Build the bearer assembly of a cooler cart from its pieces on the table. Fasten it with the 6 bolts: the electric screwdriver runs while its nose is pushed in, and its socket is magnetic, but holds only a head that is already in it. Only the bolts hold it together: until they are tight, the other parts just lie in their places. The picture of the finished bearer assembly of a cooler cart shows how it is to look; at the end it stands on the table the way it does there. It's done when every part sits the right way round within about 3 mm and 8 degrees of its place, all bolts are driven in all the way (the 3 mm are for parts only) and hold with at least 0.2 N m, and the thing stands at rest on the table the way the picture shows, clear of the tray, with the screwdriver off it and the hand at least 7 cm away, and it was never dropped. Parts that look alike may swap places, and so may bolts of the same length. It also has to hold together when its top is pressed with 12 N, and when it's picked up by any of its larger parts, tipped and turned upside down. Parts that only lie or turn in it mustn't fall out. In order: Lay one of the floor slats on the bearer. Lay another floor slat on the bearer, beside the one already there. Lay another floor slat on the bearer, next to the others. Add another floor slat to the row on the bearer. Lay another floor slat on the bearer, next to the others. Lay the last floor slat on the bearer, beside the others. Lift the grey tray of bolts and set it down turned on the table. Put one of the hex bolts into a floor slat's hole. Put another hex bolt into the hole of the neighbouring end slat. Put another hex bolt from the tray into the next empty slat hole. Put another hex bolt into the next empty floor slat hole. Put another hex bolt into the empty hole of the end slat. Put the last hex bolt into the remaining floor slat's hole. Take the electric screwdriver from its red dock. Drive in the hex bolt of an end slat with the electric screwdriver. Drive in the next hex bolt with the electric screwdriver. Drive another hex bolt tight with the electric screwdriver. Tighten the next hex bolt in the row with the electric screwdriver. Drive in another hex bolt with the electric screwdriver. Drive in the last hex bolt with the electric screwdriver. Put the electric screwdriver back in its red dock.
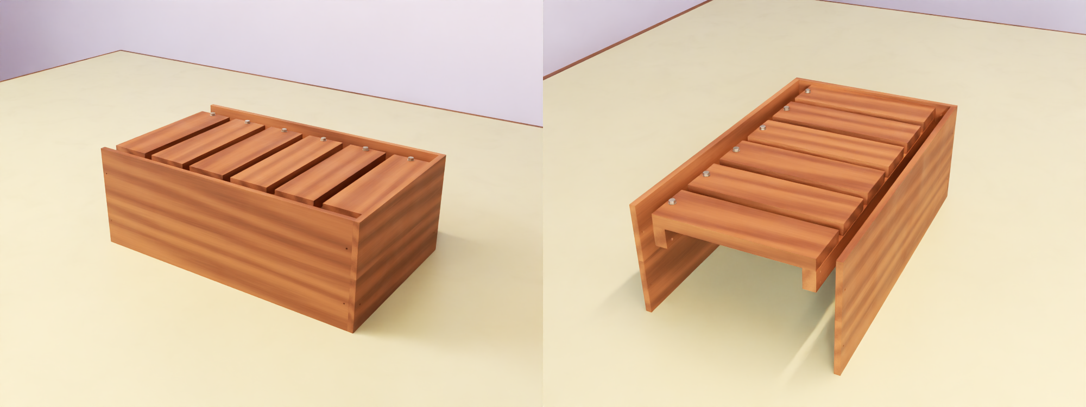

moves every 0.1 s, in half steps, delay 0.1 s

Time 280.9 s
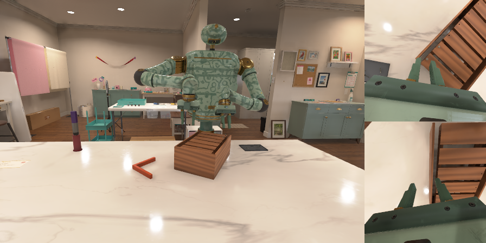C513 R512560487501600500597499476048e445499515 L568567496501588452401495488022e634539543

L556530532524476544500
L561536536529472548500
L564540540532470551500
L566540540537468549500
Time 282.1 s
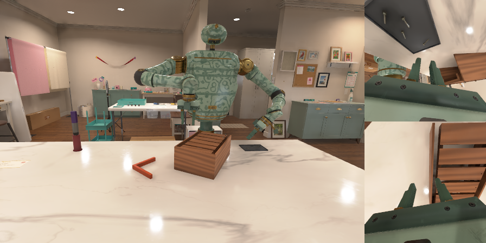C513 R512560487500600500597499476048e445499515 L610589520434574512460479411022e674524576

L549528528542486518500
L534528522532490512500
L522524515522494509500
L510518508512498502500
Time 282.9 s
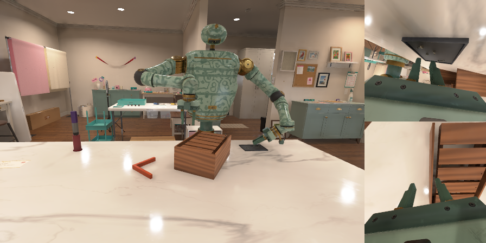C513 R512560487500600500597500476048e445499515 L619596524425562524469499405022e671527573

hold
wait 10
L499500502500500500490
hold
L499502502
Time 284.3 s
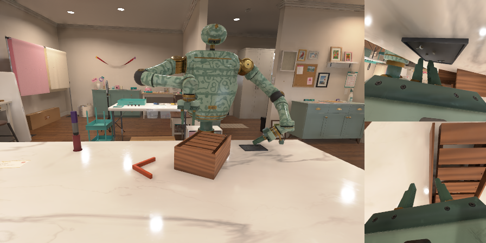C513 R512560487500600500597500476048e445499515 L619597524425562524469499405012e671527573

L500506500
L498510499
L498510499
L500512500
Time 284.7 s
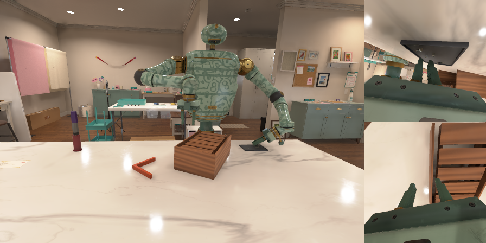C513 R512560487500600500597500476048e445499515 L619598524425562524469499405012e670528572

L502510501
L499508502
hold
L500502500
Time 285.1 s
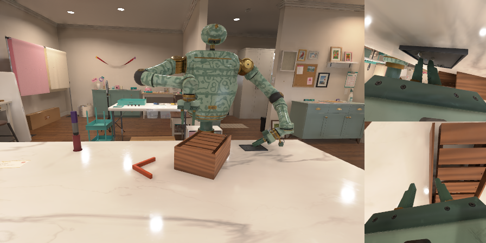C513 R512560487500600500597500476048e445499515 L619600524425562524469499405012e669529572

L500500500500500500488
hold
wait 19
L500498500
R497500501 L500492500
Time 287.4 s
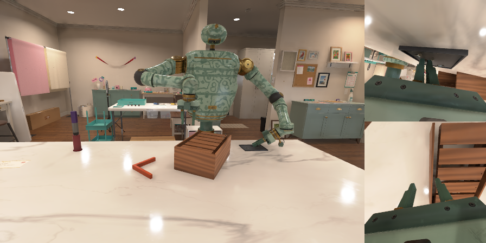C513 R512560487500600500597500476048e445499515 L619600524425562524469499405006e669529572

R491500501 L498478499498500499500
R487498501 L496464499496500499500
R484498502 L491450496494502498500
R480498501 L487434490490502498500
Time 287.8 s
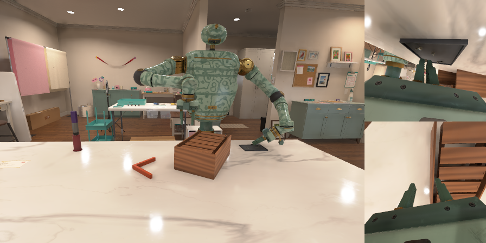C513 R509560487500600500597500476048e443499516 L618593524426564522469497405006e673525574

R476500501 L482420485486504497500
R476500501 L476410480482506495500
R476500501 L471408476481506495500
R476500501 L468406471477508493500
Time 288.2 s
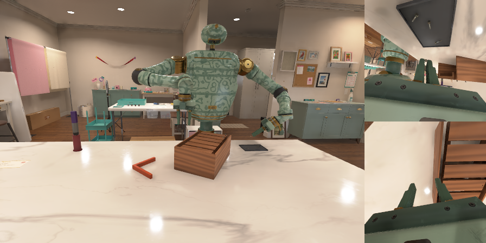C513 R504560487501600500597499476048e440498519 L613575520430569517465487407006e679517574

R475500503 L465412467473510492500e508482486
R476498501 L458418464470510488500
R476498501 L449432459466512487500
R476500501 L442446452462516483500
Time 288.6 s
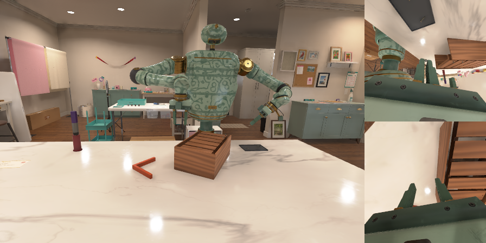C513 R500560488500600500597499476048e436497522 L605559514436576508458473413006e679514569

R476500501 L435464445459520478500
R476498501 L429480438454522474500
R474498501 L425492434454524469500
R474500501 L421498433454526465500
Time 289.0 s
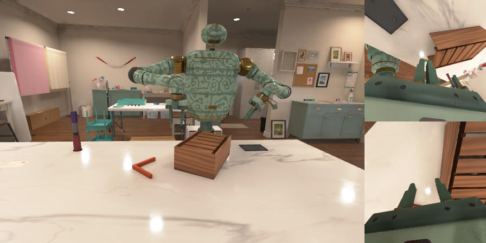C513 R495560488500600500597499476048e433496526 L591553502450586492439458433006e669520553

R476500501 L422502431454526463500e408528415
R476500501 L423504432458528460500
R475498503 L426510435460528459500
R475500503 L428520438465528458500
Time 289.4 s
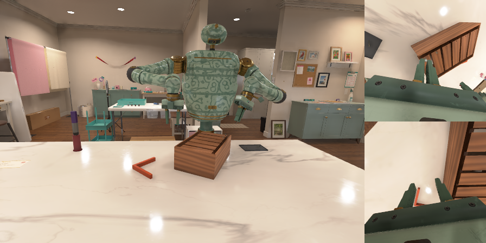C513 R489560488500600500597499476048e430494529 L572555486474591469414463464006e649524535

R477500504 L431530441469526458500
R476500501 L434538442472524457500
R476498501 L442542450477522461500
R476498501 L451544460483518468500
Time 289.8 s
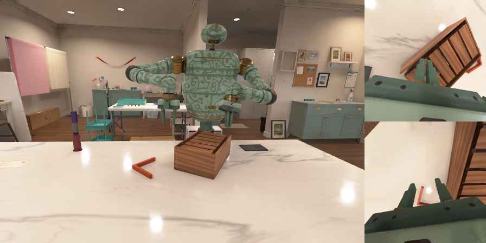C513 R484560488500600500597500476048e427493533 L560561475492589455403484484006e628524526

R480498503 L466540472488514476500
R482498502 L481536484493508484500
R489500502 L491528495497504492500
R491500501 L498520499
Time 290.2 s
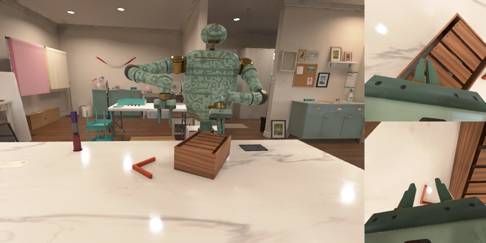C513 R480560489501600500597499476048e426492535 L553569469502585448400498493006e619524524

L500510500
L502504501500500500500
R499500502
hold
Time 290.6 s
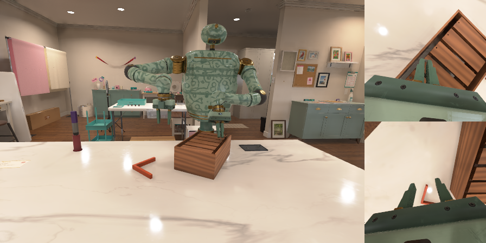C513 R479560489500600500597499476048e425492536 L553571469502585448400499494006e619525524

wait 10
L499500502
L499502504
L499504504497500501500
L499504504
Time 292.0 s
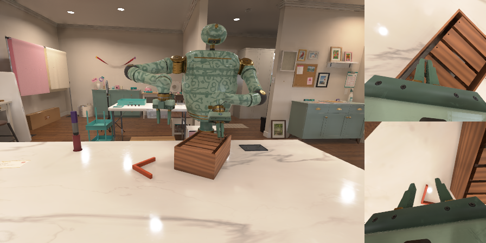C513 R479560489500600500597500476048e425492536 L553572469502585447400499494006e619525525

L499504504
L499504502
L500504500
L502504501
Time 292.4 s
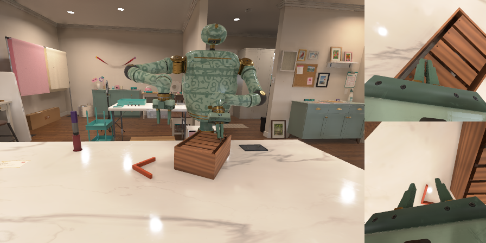C513 R479560489500600500597500476048e425492536 L553573470502585447400498494006e619525525

hold
hold
hold
hold
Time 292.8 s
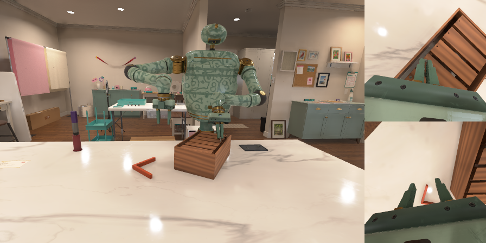C513 R479560489500600500597500476048e425492536 L553573470502584446400498494006e619525525

hold
hold
L502502501
hold
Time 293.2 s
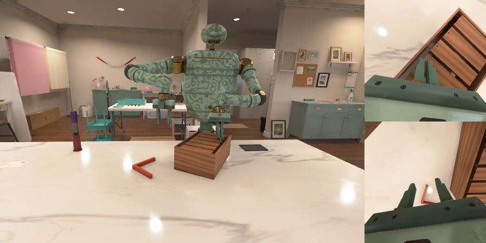C513 R479560489500600500597500476048e425492536 L553573470502584446400498494006e619526525

hold
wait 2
L501502503
hold
L499502502
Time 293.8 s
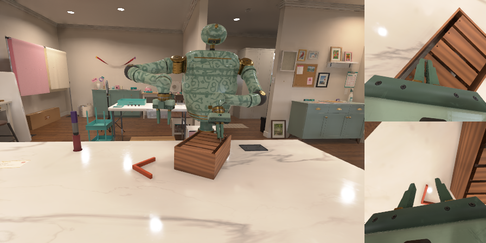C513 R479560489500600500597500476048e425492536 L553573470502584446400498494006e619526525

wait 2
L500502500
hold
L501502498
L503502499
L502502501
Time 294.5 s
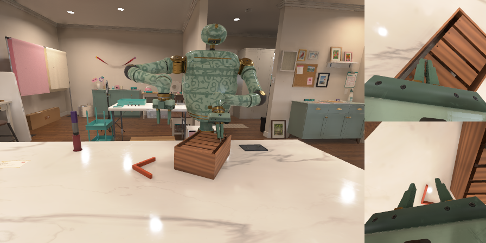C513 R479560489500600500597500476048e425492536 L553573469502584447400498494006e619525525

hold
hold
hold
L499500502
hold
